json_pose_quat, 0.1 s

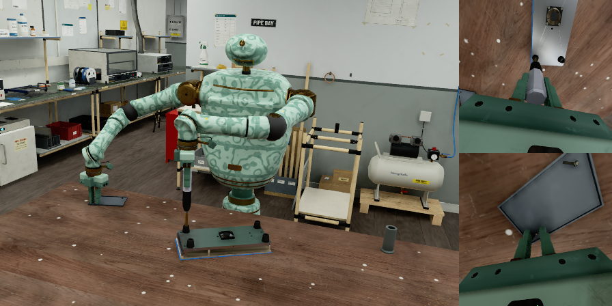R 336 -555 775, 0 0 -100, 4 100 0, 18. L 485 -74 991, -1 1 -100, 93 36 0, 29. Base. Camera 1757 454 1515, -92 -27 -29, -30 95 5
{"right": {"position": [0.336, -0.555, 0.775], "rotation": [0.001, 0.022, 1.000, -0.001], "gripper": 0.018}, "left": {"position": [0.485, -0.074, 0.991], "rotation": [0.004, -0.566, -0.825, -0.001], "gripper": 0.029}, "base": [0.000, 0.000, 0.000]}

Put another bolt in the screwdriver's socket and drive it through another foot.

{"right": {"gripper": 0.006}, "left": {"position": [0.486, -0.073, 0.987], "rotation": [0.003, -0.565, -0.825, -0.002], "gripper": 0.019}}
